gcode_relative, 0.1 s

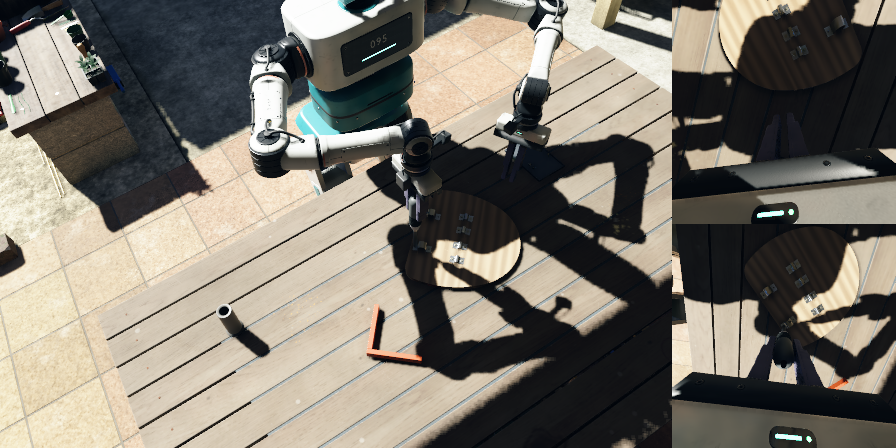R 459 -113 182, -1 0 -100, 100 -1 -1, 31. L 450 202 80, 9 -21 -97, -91 -42 1, 11. Base. Camera 1113 -584 1287, -54 21 -81, 51 85 -12

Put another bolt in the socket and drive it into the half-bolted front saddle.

T1 G91 G1 X0.4 Y0.7 Z-0.3 A0.0 B0.0 C0.0 S21.8
T2 G91 G1 X-3.6 Y16.7 Z-0.3 A2.8 B2.1 C8.8 S14.4
